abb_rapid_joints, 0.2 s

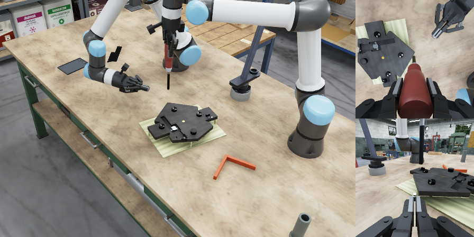R joints -20 30 113 59 50 4, 418 -246 99, -50 86 -9, 87 50 0, 2. L joints 49 16 74 93 91 27, 372 -132 331, 3 -3 -100, -37 -93 1, 36. Camera 1241 849 1063, -53 -55 -64, -74 67 4
T_ROB_R: MoveAbsJ [-20.2,30.0,112.9,59.2,50.4,4.4], vmax, fine, tool0;
T_ROB_R: g_MoveTo 1.9;
T_ROB_L: MoveAbsJ [48.5,16.3,74.2,92.7,90.6,26.6], vmax, fine, tool0;
T_ROB_L: g_MoveTo 35.9;

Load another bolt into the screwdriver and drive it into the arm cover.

T_ROB_R: MoveAbsJ [-20.2,30.0,112.9,59.1,50.4,4.3], vmax, fine, tool0;
T_ROB_R: g_MoveTo 0.0;
T_ROB_L: MoveAbsJ [49.9,23.4,63.9,90.0,90.4,27.9], vmax, fine, tool0;
T_ROB_L: g_MoveTo 26.6;
